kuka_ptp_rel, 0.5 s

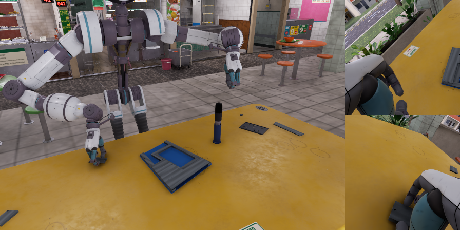R joints 16 58 -42 128 0 -75 98, 472 -288 759, 11 12 -99, 84 -55 2, 21, tips 24 29 133, 25 86 134, 9 55 79. L joints 62 72 -40 117 70 -66 20, 643 360 1090, 0 1 -100, -94 34 1, 2, tips 24 -42 134, 26 -75 136, 9 -54 92. Torso joints 520. Base. Camera 1529 -368 1458, -83 38 -42, 43 90 -3

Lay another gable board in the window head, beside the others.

R: PTP_REL {A1 1.38, A2 1.26, A3 1.11, A4 3.49, A5 2.67, A6 -1.69, A7 -2.54}
R: GRIP(5.5)
L: PTP_REL {A1 -0.12, A2 0.17, A3 0.03, A4 0.07, A5 0.08, A6 0.17, A7 -0.01}
L: GRIP(2.9)
